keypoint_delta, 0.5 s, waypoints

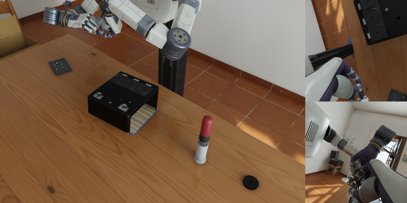R -239 550 1105, 73 69 2, 63 -66 -40, 9, tips 15 30 124, 15 64 126, 7 43 74, -10 40 66, -21 39 60. L -219 554 1081, -61 67 42, -76 -64 -10, 0, tips 17 -37 124, 18 -48 124, 7 -45 63, -10 -43 56, -22 -42 51. Base. Camera 1611, 0 66 75, 100 0 0

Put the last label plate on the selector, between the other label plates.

R500500500507495496495507503t501513497i502486497m500500497r500500497l501500497 L500500500t503491497i501509496m500500501r500500500l501501501 B500500500
